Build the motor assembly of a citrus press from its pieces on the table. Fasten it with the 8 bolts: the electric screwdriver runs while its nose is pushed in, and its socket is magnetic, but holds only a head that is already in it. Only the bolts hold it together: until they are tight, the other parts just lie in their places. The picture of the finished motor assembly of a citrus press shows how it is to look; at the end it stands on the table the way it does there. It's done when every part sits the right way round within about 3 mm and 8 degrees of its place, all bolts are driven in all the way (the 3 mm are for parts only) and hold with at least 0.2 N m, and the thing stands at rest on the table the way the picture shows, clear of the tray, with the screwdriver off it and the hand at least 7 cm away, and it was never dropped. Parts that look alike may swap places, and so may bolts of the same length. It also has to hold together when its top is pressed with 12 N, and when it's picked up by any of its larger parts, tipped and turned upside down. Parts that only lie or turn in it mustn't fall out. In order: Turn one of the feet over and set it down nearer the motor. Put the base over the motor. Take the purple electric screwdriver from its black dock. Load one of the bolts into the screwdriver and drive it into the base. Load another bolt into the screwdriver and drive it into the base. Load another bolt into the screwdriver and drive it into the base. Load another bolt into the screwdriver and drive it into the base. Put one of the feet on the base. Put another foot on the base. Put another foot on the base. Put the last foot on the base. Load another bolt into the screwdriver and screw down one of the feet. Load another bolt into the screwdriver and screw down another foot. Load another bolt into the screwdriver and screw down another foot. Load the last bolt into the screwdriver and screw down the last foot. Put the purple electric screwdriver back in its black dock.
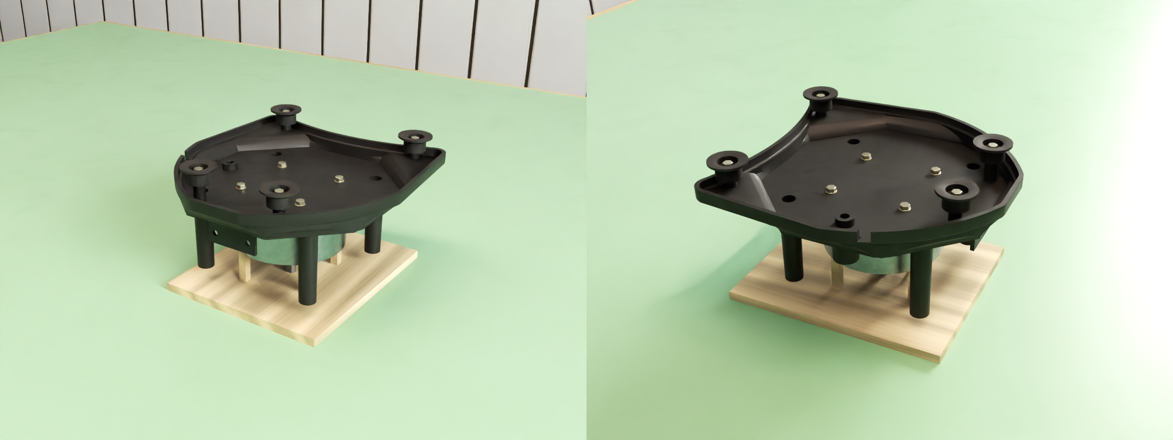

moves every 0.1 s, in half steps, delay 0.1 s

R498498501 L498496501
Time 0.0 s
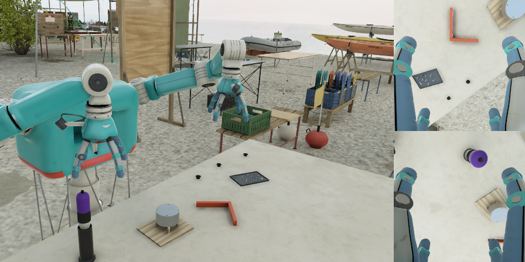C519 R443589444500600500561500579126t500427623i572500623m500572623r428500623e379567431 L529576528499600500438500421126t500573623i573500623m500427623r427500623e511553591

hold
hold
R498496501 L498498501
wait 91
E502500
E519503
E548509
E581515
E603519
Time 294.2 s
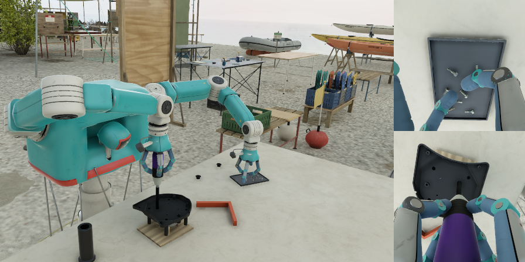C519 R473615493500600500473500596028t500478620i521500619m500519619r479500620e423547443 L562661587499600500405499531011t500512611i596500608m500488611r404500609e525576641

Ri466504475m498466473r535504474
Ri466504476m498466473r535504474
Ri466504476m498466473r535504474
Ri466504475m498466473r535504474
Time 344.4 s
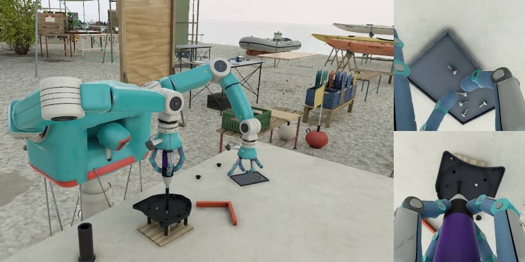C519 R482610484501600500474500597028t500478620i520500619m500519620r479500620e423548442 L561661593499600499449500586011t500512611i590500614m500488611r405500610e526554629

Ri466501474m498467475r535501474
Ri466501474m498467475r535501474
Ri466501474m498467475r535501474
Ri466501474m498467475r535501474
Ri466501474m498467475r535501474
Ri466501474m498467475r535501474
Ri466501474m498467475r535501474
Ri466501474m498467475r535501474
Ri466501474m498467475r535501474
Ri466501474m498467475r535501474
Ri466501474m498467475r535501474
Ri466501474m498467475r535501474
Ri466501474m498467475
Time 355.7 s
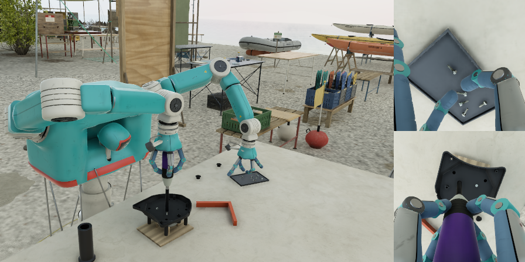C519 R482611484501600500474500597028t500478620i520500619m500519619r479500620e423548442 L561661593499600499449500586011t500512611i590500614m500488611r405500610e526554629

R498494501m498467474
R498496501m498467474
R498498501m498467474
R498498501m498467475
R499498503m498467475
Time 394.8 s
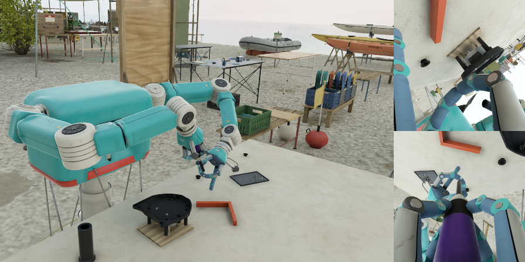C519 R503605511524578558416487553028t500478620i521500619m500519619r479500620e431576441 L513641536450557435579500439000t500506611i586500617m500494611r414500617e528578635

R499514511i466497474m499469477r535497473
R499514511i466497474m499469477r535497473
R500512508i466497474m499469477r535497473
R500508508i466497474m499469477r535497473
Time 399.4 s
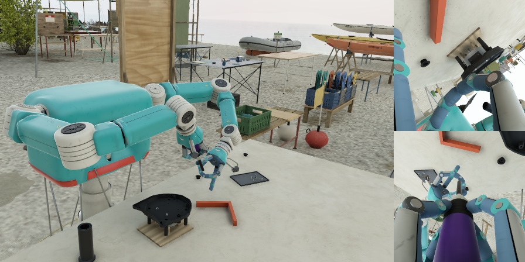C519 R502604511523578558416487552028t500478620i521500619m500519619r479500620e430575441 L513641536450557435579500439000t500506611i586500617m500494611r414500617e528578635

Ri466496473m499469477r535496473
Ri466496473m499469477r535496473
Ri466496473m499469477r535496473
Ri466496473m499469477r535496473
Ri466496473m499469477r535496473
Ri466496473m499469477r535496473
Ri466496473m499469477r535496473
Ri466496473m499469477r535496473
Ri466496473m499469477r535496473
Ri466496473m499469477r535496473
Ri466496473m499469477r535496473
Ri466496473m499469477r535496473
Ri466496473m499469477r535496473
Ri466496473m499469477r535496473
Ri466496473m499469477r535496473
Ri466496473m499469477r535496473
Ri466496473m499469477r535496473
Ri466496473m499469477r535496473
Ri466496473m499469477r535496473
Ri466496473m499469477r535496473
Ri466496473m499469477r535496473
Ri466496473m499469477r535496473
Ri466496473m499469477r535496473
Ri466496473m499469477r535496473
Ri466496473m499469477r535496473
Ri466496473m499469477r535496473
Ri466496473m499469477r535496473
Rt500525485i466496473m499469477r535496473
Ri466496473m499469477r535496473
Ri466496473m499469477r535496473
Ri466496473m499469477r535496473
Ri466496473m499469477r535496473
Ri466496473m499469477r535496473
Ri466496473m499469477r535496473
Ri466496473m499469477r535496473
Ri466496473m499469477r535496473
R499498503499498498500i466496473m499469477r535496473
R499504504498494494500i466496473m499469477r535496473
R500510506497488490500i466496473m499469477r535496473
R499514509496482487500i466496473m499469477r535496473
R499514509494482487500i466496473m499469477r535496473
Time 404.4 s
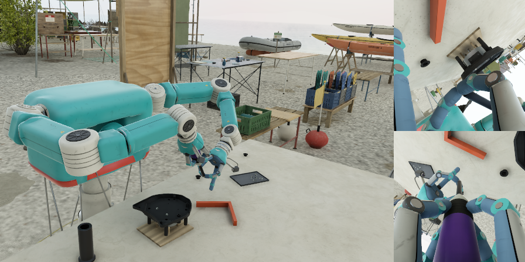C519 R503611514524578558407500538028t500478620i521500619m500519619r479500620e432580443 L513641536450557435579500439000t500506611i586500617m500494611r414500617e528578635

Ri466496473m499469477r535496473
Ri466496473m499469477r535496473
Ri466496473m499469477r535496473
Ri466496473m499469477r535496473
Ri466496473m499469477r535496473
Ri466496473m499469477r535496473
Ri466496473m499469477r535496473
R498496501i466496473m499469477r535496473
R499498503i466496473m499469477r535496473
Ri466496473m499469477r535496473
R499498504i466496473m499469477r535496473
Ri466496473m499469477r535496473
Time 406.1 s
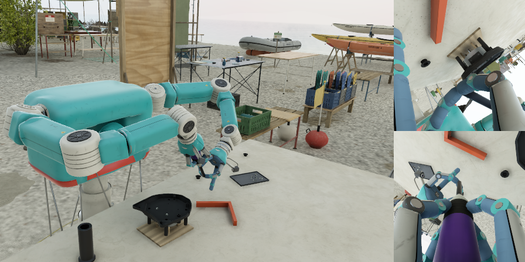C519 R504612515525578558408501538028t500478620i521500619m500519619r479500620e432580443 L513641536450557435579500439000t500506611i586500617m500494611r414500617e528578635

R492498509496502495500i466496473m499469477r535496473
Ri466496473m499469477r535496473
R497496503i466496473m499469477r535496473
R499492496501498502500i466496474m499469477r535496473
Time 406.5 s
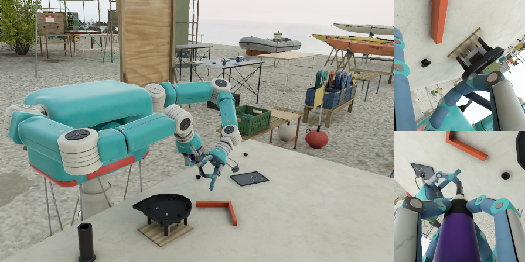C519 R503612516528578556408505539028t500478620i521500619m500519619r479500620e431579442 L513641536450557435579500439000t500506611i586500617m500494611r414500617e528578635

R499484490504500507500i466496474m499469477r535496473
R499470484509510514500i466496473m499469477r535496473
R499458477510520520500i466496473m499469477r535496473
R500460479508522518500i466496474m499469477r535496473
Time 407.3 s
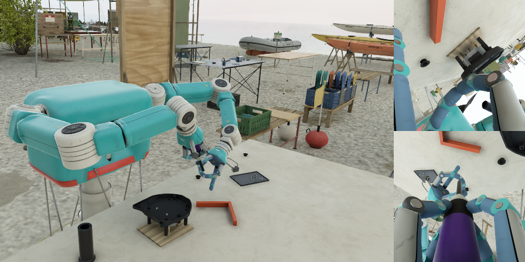C519 R503604511524578558416486552028t500478620i521500619m500519619r479500620e430575441 L513641536450557435579500439000t500506611i586500617m500494611r414500617e528578635

Ri466496474m499469477r535496473
Ri466496474m499469477r535496473
Ri466496473m499469477r535496473
Ri466496473m499469477r535496473
Ri466496474m499469477r535496473
Ri466496474m499469477r535496473
Ri466496473m499469477r535496473
Ri466496473m499469477r535496473
Ri466496474m499469477r535496473
Ri466496474m499469477r535496473
Ri466496473m499469477r535496473
Ri466496473m499469477r535496473
Ri466496473m499469477r535496473
Ri466496474m499469477r535496473
Ri466496474m499469477r535496473
Ri466496473m499469477r535496473
Ri466496473m499469477r535496473
Ri466496473m499469477r535496473
Ri466496474m499469477r535496473
Ri466496474m499469477r535496473
Ri466496473m499469477r535496473
Ri466496473m499469477r535496473
Ri466496473m499469477r535496473
Ri466496474m499469477r535496473
Ri466496474m499469477r535496473 Lm500504497
Ri466496473m499469477r535496473
Ri466496473m499469477r535496473
Ri466496474m499469477r535496473
Ri466496474m499469477r535496473
Ri466496474m499469477r535496473
Ri466496473m499469477r535496473
Ri466496473m499469477r535496473
Ri466496474m499469477r535496473
Ri466496474m499469477r535496473
Ri466496474m499469477r535496473
Ri466496473m499469477r535496473
Ri466496473m499469477r535496473
Ri466496474m499469477r535496473
Ri466496474m499469477r535496473
Ri466496474m499469477r535496473
Ri466496473m499469477r535496473
Ri466496473m499469477r535496473
Ri466496474m499469477r535496473
Ri466496474m499469477r535496473
Ri466496474m499469477r535496473
Ri466496474m499469477r535496473
R498498501501504502500i466496474m499469477r535496473
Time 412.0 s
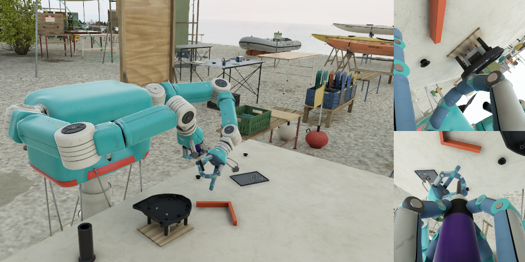C519 R503604511524578558416487552028t500478620i521500619m500519619r479500620e430575441 L513641536450557435579500439000t500505611i586500617m500494611r414500617e528578635

R499502503501506504500i466496474m499469477r535496473
R497508505504510507500i466496474m499469477r535496473
R499514509505516511500i466496474m499469478r535496473
R499516509504516511500i466496474m499469478r535496473
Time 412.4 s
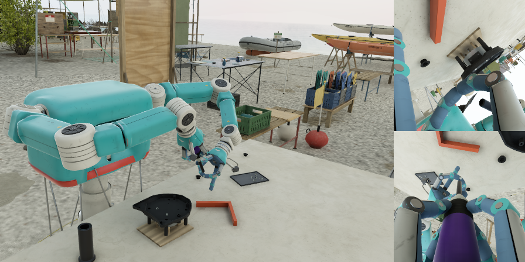C519 R503607512524578558422480559028t500478620i521500619m500519619r479500620e430576441 L513641536450557435579500439000t500505611i586500617m500494611r414500617e528578635

R501514510504514511500i466496474m499469477r535496473
R501510510502510508500i466496474m499469477r535496473
R500508508501506504500i466496474m499469477r535496473
R500504506i466496474m499469478r535496473 L499494503
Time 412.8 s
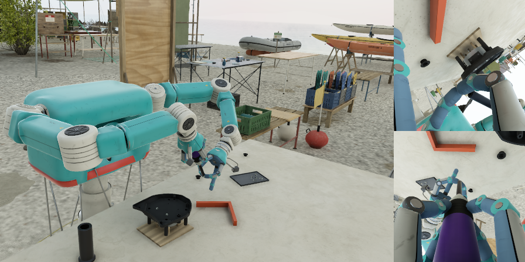C519 R503610514524578558427475564028t500478620i521500619m500519619r479500620e431577442 L513641536450557435579500439000t500505611i586500617m500494611r414500617e528578635

R499500504i466496474m499469478r535496473
Ri466496474m499469477r535496473
R498496501i466496474m499469477r535496473
Ri466496474m499469477r535496473
Ri466496474m499469478r535496473
Ri466496474m499469478r535496473 L498498501
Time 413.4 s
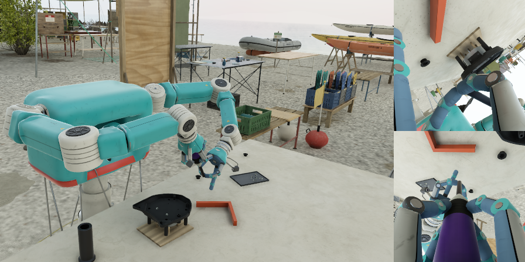C519 R504611514524578558427475564028t500478620i521500619m500519619r479500620e432578442 L513640536450557435579500439000t500505611i586500617m500494611r414500617e528578635

Ri466496474m499469477r535496473 Le501494496
Ri466496474m499469477r535496473 L498496501
Ri466496474m499469478r535496473
Ri466496474m499469478r535496473
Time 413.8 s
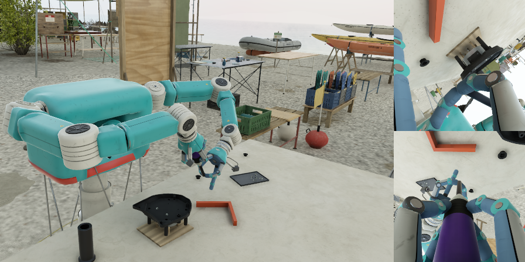C519 R504611514524578558427475564028t500478620i521500619m500519619r479500620e431577443 L513641536449557435579500439000t500505611i586500617m500494611r414500617e528577634

Ri466496474m499469477r535496473
Ri466496474m499469477r535496473
R497494503502500499500i466496474m499469478r535496473
R497496505i466496474m499469478r535496473
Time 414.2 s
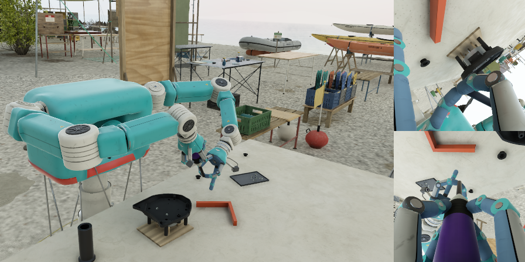C519 R504611514524578558427475564028t500478620i521500619m500519619r479500620e431577443 L513640536450557435579500439000t500505611i586500617m500494611r414500617e528577635

R499498504i466496474m499469478r535496473
Ri466496474m499469477r535496473
R499498503i466496474m499469477r535496473
R499498503i466496474m499469478r535496473
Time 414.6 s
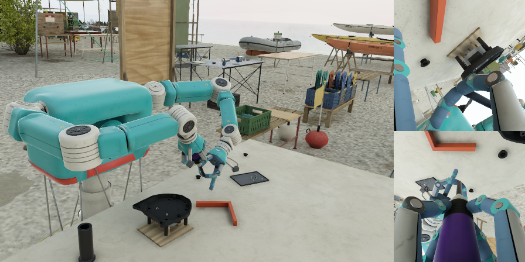C519 R504612515524578558427475564028t500478620i521500619m500519619r479500620e432577443 L513640536450557435579500439000t500505611i586500617m500494611r414500617e528577635

R499498504i466496474m499469478r535496473
R495498506497500499500i466496474m499469478r535496474
R492498507496502495500i466496474m499469478r535496474
R490498507496502493500i466496474m499469478r535496474
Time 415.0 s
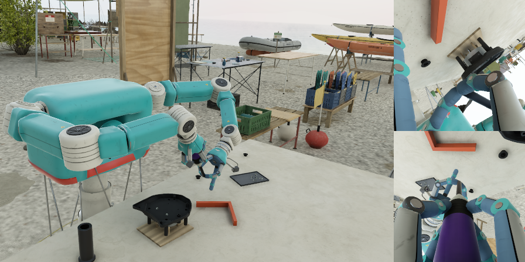C519 R503612516526578557427477565028t500478620i521500619m500519619r479500620e431577442 L513641536450557435579500439000t500505611i586500617m500494611r414500617e528577635

R492498507496502495500i466496474m499469478r535496473
R495496506i466496474m499469478r535496473
Ri466496474m499469478r535496474
R501490497501500502500i466496474m499469478r535496474
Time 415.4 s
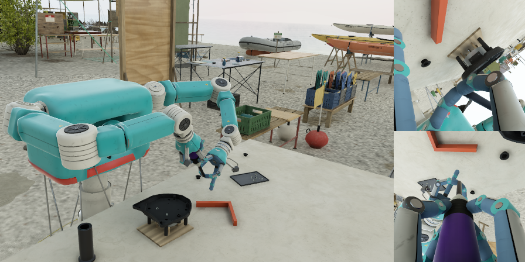C519 R502612516528578556427479565028t500478620i521500619m500519619r479500620e431576442 L513641536450557435579500439000t500505611i586500617m500494611r414500617e528577635

R503482491503496503500i466496474m499469478r535496474
R503468482501488497500i466496474m499469478r535496473 Lm500505497
R501458477497480490500i466496474m499469478r535496473 L498498501
R498460480494478487500i466496474m499469478r535496473
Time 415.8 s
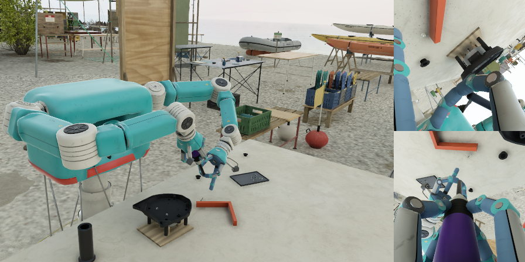C519 R503607513525578558422480559028t500478620i521500619m500519619r479500620e431575442 L513640536449557435579500439000t500504610i586500617m500495610r414500617e528577634

R496470487495482489500i466496474m499469477r535496473
R496482495498490492500i466496474m499469477r535496473
Ri466496474m499469478r535496473
R498494501i466496474m499469478r535496473
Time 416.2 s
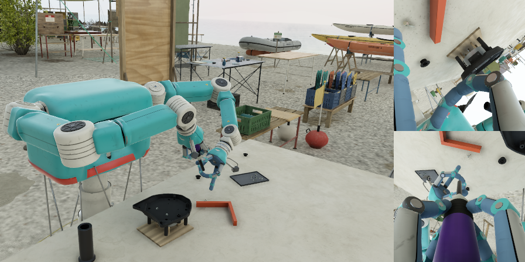C519 R503604511524578558416486552028t500478620i521500619m500519619r479500620e430574441 L513641536450557435579500439000t500505610i586500617m500495610r414500617e528577634

Ri466496474m499469478r535496473
Ri466496474m499469477r535496473
Ri466496474m499469477r535496473
Ri466496474m499469478r535496473
Ri466496474m499469478r535496473
Ri466496474m499469478r535496473
Ri466496473m499469477r535496473
Ri466495473m499469477r535496473
Ri466495474m499469478r535496473
Ri466495474m499469478r535496473
Ri466495474m499469478r535495473
Ri466495474m499469478r535495474
Ri466495473m499469477r535495473
Ri466495474m499469478r535495473
Ri466495474m499469478r535495473
Ri466495474m499469478r535495473
Ri466495474m499469478r535495474
Ri466495474m499469478r535495474
Ri466495474m499469478r535495473
Ri466495474m499469478r535495473
Ri466495474m499469478r535495473
Ri466495474m499469478r535495474
Ri466495474m499469478r535495474
Ri466495474m499469478r535495473
Ri466495474m499469478r535495473
Ri466495474m499469478r535495473
Ri466495474m499469478r535495474
Ri466495474m499469478r535495474
Ri466495474m499469478r535495473
Ri466495474m499469478r535495473
Ri466495474m499469478r535495473
Ri466495474m499469478r535495474
Ri466495474m499469478r535495474
Ri466495474m499469478r535495473
Ri466495474m499469478r535495473
Ri466495474m499469478r535495473
Ri466495474m499469478r535495474
Ri466495474m499469478r535495474
Ri466495474m499469478r535495473
Ri466495474m499469478r535495473
Ri466495474m499469478r535495473
Ri466495474m499469478r535495474
Ri466495474m499469478r535495474
Ri466495474m499469478r535495473
Ri466495474m499469478r535495473
Ri466495474m499469478r535495473
Ri466495474m499469478r535495473
Ri466495474m499469478r535495473
Ri466495474m499469478r535495473
Ri466495474m499469478r535495474
Ri466495474m499469478r535495474
Ri466495474m499469478r535495473
Ri466495474m499469478r535495473
Ri466495474m499469478r535495473
Ri466495474m499469478r535495473
Ri466495474m499469478r535495473
Ri466495474m499469478r535495473
Ri466495474m499469478r535495473
Ri466495474m499469478r535495473
Ri466495474m499469478r535495473
Ri466495474m499469478r535495473
Ri466495474m499469478r535495474
Ri466495474m499469478r535495474
Ri466495474m499469478r535495473
Ri466495474m499469478r535495473
Ri466495474m499469478r535495473
Ri466495474m499469478r535495473
Ri466495474m499469478r535495473
Ri466495474m499469478r535495473
Ri466495474m499469478r535495473
Ri466495474m499470478r535495473
Ri466495474m499470478r535495473
Ri466495474m499469478r535495473
Ri466495474m499469478r535495473
Ri466495474m499470478r535495473
Ri466495474m499470478r535495474
Ri466495474m499470478r535495473
Ri466495474m499470478r535495473
Ri466495474m499470478r535495473
Ri466495474m499470478r535495473
Ri466495474m499470478r535495473
Ri466495474m499470478r535495473
Ri466495474m499470478r535495473
Ri466495474m499470478r535495474
Ri466495474m499470478r535495474
Ri466495474m499470478r535495473
Ri466495474m499470478r535495473
Ri466495474m499470478r535495473
Ri466495474m499470478r535495474
Ri466495474m499470478r535495474
Ri466495474m499470478r535495473
Ri466495474m499470478r535495473
Ri466495474m499470478r535495473
Ri466495474m499470478r535495474
Ri466495474m499470478r535495474
Ri466495474m499470478r535495473
Ri466495474m499470478r535495473
Ri466495474m499470478r535495473
Ri466495474m499470478r535495474
Ri466495474m499470478r535495474
Ri466495474m499470478r535495473
Ri466495474m499470478r535495473
Ri466495474m499470478r535495473
Ri466495474m499470478r535495474
Ri466495474m499470478r535495474
Ri466495474m499470478r535495473
Ri466495474m499470478r535495473
Ri466495474m499470478r535495473
Ri466495474m499470478r535495474
Ri466495474m499470478r535495474
Ri466495474m499470478r535495473
Ri466495474m499470478r535495473
Ri466495474m499470478r535495473
Ri466495474m499470478r535495474
Ri466495474m499470478r535495474
Ri466495474m499470478r535495473
Ri466495474m499470478r535495473
Ri466495474m499470478r535495474
Ri466495474m499470478r535495474
Ri466495474m499470478r535495473
Ri466495474m499470478r535495473
Ri466495474m499470478r535495474
Ri466495474m499470478r535495474
Ri466495474m499470478r535495473
Ri466495474m499470478r535495473
Ri466495474m499470478r535495473
Ri466495474m499470478r535495474
Ri466495474m499470478r535495474
Ri466495474m499470478r535495473
Ri466495474m499470478r535495473
Ri466495474m499470478r535495473
Ri466495474m499470478r535495473
Ri466495474m499470478r535495473
Ri466495474m499470478r535495473
Ri466495474m499470478r535495473
Ri466495474m499470478r535495473
Ri466495474m499470478r535495473
Ri466495474r535495473
Ri466495474r535495473
Ri466495474r535495473
Ri466495474r535495473
Ri466495474r535495473
Ri466495474r535495473
Ri466495474r535495473
Ri466495474r535495473
Ri466495474r535495473
Ri466495474r535495473
Ri466495474r535495473
Ri466495474r535495473
Ri466495474r535495473
Ri466495474r535495473
Ri466495474r535495473
Ri466495474r535495473
Ri466495474r535495473
Ri466495474r535495473
Ri466495474r535495473
Ri466495474r535495473
Ri466495474r535495473
Ri466495474r535495473
Ri466495474r535495473
Ri466495474r535495473
Ri466495474r535495473
Rt500526484i466495474r535495473
Ri466495474r535495473
Ri466495474r535495473
Ri466495474r535495473
Ri466495474r535495473
Ri466495474r535495473
Ri466495474r535495473
Ri466495474r535495473
Ri466495474r535495473
Ri466495474r535495473
Ri466495474r535495473
Ri466495474r535495473
Ri466495474r535495474
Ri466495474r535495474
Ri466495474r535495473
Ri466495474r535495473
Ri466495474r535495473
Ri466495474r535495474
Ri466495474r535495474
Ri466495474r535495473
Ri466495474r535495473
Ri466495474r535495473
Ri466495474r535495474
Ri466495474r535495474
Ri466495474r535495473
Ri466495474r535495473
Ri466495474r535495474
Ri466495474r535495474
Ri466495474r535495474
Ri466495474r535495473
Ri466495474r535495473
Ri466495474r535495474
Ri466495474r535495474
Ri466495474r535495474
Ri466495474r535495473
Ri466495474r535495473
Ri466495474r535495474
Ri466495474r535495474
Ri466495474r535495474
Ri466495474r535495473
Ri466495474r535495473
Ri466495474r535495474
Ri466495474r535495474
Ri466495474r535495473
Ri466495474r535495473
Ri466495474r535495473
Ri466495474r535495474
Ri466495474r535495474
Ri466495474r535495473
Ri466495474r535495473
Ri466495474r535495473
Ri466495474r535495474
Ri466495474r535495474
Ri466495474r535495473
Ri466495474r535495473
Ri466495474r535495473
Ri466495474r535495473
Ri466495474r535495473
Ri466495474r535495473
Ri466495474r535495473
Ri466495474r535495473
Ri466495474r535495473
Ri466495474r535495473
Ri466495474r535495473
Ri466495474r535495473
Ri466495474r535495473
Ri466495474r535495473
Ri466495474r535495473
Ri466495474r535495473
Ri466495474r535495473
Ri466495474r535495473
Ri466495474r535495473
Ri466495474r535495473
Ri466495474r535495473
Ri466495474r535495473
Ri466495474r535495473
Ri466495474r535495473
Ri466495474r535495473
Ri466495474r535495473
Ri466495474r535495473
Ri466495474r535495473
Ri466495474r535495473
Ri466495474r535495473
Ri466495474r535495473
Ri466495474r535495473
Ri466495474r535495473
Ri466495474r535495473
Ri466495474r535495473
Ri466495474r535495473
Ri466495474r535495473
Ri466495474r535495473
Ri466495474r535495473
Ri466495474r535495473
Ri466495474r535495473
Ri466495474r535495473
Ri466495474r535495473
Ri466495474r535495473
Ri466495474r535495473
Ri466495474r535495473
Ri466495474r535495473
R495494497i466495474r535495473 L502494506i501500499m500503498r498500498
R486490490i466495474r535495473 L509486514t500500499i504500497m500501499r496500497
R474484477i466495474r535495473 L513482521497508490500t500503500i507500495m500497500r493500495
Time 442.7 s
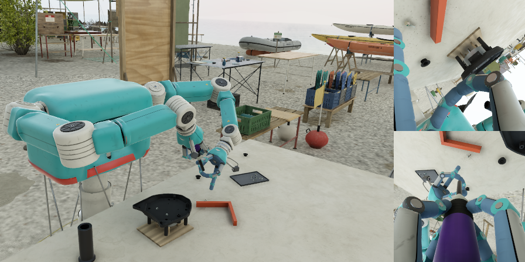C519 R502603510524578558416486553028t500478620i521500619m500519619r479500620e429574440 L514640537449557435579500439000t500505610i587500616m500495610r414500617e528577636

R458478461i466495474r535495473 L512488519490528469500t500504501i508500494m500496501
R446476448i466495474r535495473 L510500512485546452500i506500495r496500497
R437472440i466495474m500470477r535495473 L504510505482554443500i504500496r496500496
R432470437i466495474r535495473 L500514500482558441500r496500496
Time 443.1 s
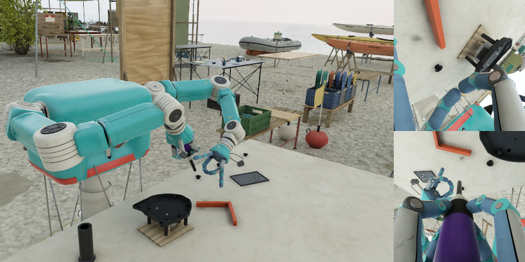C519 R490598497524577558416487553028t500478620i521500619m500519619r479500620e419573431 L516641540452568445548468418003t500508611i595500610m500492611r407500612e528575635

R430468438i466495474r535495473 L498516501483558438500i502500498
R430470438i466495474r535495474 L498518501483558440500i502500498r498500498
R430470438i466495474r535495474 L498518501485562444500i502500498
R430470438i466495474r535495474 L498516501486566450500t500504500i502500498m500496500r496500496e509498476
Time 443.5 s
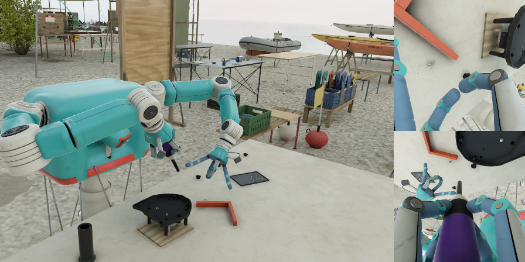C519 R477594486524577558416487553028t500478620i521500619m500519619r479500620e402572421 L516645540460580454498450414003t500509611i593500611m500492611r408500613e529575632

R432470435i466495474r535495474 L498516501489570453500
R435470434i466495474r535495474 L498518501494572454500i502500498
R440470437i466495474r535495474 L498520501495572456500
R450472448i466495474r535495474 L498518501495572458500
